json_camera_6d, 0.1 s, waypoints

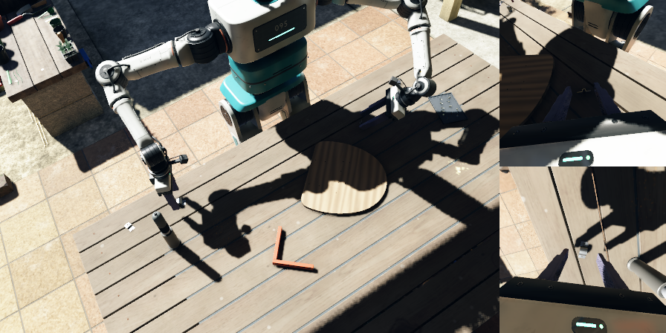R -270 112 1490, 13 57 81, 14 80 -59, 71. L 441 -180 1592, -61 35 71, 17 -82 54, 56. Base. Camera 1287, -12 -57 -81
{"right": {"position": [-0.270, 0.112, 1.490], "rotation": [0.983, -0.183, -0.022, 0.136, 0.798, -0.587], "gripper": 0.071}, "left": {"position": [0.441, -0.180, 1.592], "rotation": [-0.778, -0.449, -0.440, 0.167, -0.822, 0.544], "gripper": 0.056}, "base": [0.000, 0.000, 0.000]}

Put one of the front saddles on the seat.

{"right": {"position": [-0.270, 0.112, 1.490], "rotation": [0.983, -0.185, -0.021, 0.137, 0.798, -0.587], "gripper": 0.071}, "left": {"position": [0.427, -0.187, 1.589], "rotation": [-0.909, -0.338, -0.243, 0.163, -0.827, 0.538], "gripper": 0.056}, "base": [0.000, 0.000, 0.000]}
